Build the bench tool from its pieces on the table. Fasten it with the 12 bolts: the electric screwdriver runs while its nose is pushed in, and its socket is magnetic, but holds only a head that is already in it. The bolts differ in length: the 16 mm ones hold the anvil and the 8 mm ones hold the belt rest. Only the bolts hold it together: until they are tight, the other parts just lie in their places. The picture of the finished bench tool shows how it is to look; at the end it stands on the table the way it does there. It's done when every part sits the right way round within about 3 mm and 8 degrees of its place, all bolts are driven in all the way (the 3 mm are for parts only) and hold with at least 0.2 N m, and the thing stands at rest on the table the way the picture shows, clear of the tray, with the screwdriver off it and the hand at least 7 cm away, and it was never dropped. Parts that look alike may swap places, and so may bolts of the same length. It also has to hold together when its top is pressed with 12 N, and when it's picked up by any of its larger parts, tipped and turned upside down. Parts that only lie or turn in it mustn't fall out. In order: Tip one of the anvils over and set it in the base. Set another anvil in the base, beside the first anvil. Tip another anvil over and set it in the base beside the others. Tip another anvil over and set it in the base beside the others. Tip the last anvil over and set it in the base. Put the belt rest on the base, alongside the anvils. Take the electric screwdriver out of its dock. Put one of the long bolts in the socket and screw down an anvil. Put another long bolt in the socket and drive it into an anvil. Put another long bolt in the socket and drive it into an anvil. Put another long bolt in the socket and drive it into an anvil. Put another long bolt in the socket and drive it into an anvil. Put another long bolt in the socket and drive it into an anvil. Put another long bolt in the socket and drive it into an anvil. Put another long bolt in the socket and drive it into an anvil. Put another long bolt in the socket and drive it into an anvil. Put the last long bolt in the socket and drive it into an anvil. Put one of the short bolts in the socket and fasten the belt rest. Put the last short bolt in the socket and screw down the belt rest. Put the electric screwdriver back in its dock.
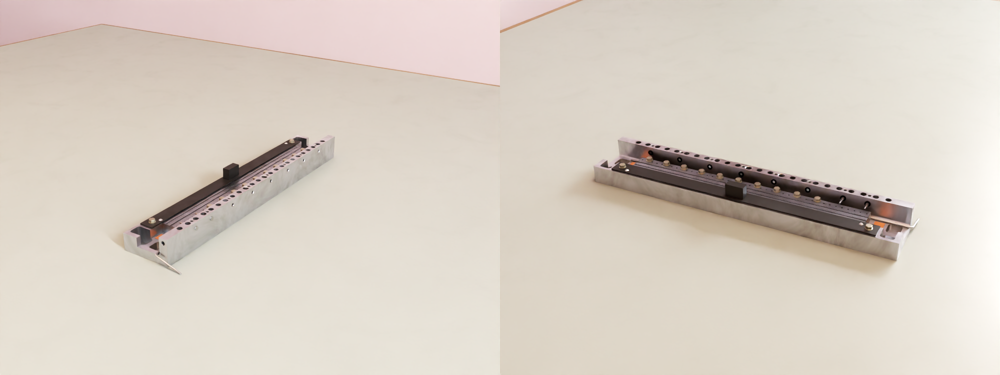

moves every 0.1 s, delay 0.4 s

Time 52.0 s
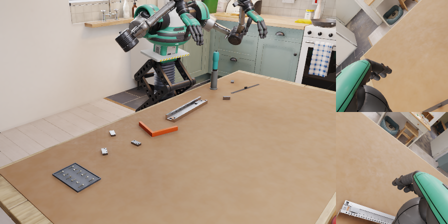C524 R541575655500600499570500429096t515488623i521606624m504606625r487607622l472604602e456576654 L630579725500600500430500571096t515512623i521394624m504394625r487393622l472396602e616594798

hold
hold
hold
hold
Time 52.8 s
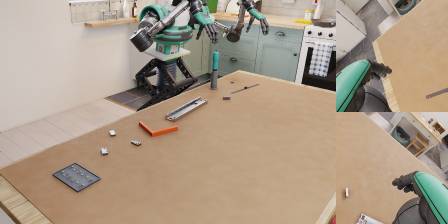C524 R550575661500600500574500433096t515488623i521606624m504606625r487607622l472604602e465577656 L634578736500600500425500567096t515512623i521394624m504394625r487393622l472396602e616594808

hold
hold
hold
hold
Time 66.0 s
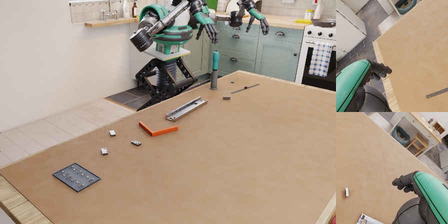C524 R550575661500600500574500433096t515488623i521606624m504606625r487607622l472604602e465576656 L634579736500600500425500567096t515512623i521394624m504394625r487393622l472396602e620571828

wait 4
Li499500500m500508500r500502501
Li497500500m500530494r500525500l501510505
Li495500500m501552474r501555484l504540505
Lm502549454r502558458l507562483
Li497500500m502527459r502535448l506549456
Lr501510464l503521458
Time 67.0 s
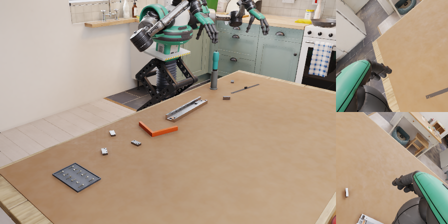C524 R550575661500600500574500433096t515488623i521606624m504606625r487607622l472604602e465576656 L634579736500600500425500567096t515512623i520394624m504400625r487396622l472396602e620571828

Lm500502493l500501479
Lm500501498l500500494
Ll501500498
Ll501500498
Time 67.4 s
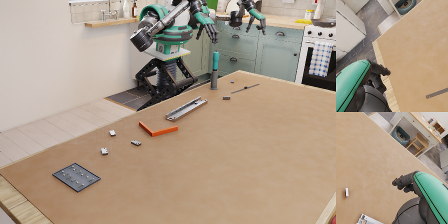C524 R550575661500600500574500433096t515488623i521606624m504606625r487607622l472604602e465576656 L634579736500600500425500567072t515512623i515395624m506455578r490460574l479462574e620571828

Ll501500498
Ll500500498
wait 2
Ll500499499
Li500504501
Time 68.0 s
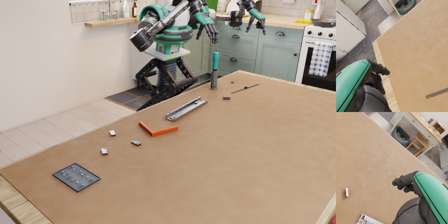C524 R550575661500600500574500433096t515488623i521606624m504606625r487607622l472604602e465576656 L634579736500600500425500567072t515512623i515395624m506457575r490460567l479461561e620571828

L498505500500502501500t500494501i500510501
L495514500499506503500t500489501i500515500
L491524500498510505500t500488501i500513494
L487533501497513508500t500489498i500513486
L486537501497515509500t500489492i501511484
L485537501497516509500t500487484i500503492
L486538500497516509500t500490485i500502496
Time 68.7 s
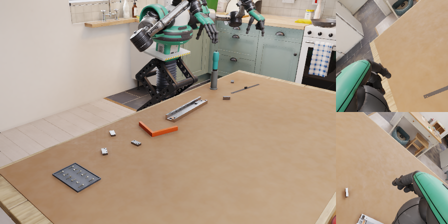C524 R550575661500600500574500433096t515488623i521606624m504606625r487607622l472604602e465576656 L632584736496600499431498573052t515502624i515412623m506457575r490460567l478461560e619573831

L487539500497515509500t500496492
L487538500497515509500t499499500i500502499r500500499
L487536499497516509500t500494500i501507498m500500497r500500497l501500498
L486535498497516509500t500499498i500500499m500500499r501500500l501500500e497508501
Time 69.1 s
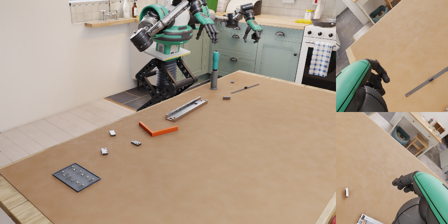C524 R550575661500600500574500433096t515488623i521606624m504606625r487607622l472604602e465576656 L625601736482598498451493587032t516486610i516421609m506457575r490460567l478461560e615577840

L485536498497516510500i500498500m500500501
L485536499497515509500r500500501l500500501
L484537499497515509500
L485537499497516509500
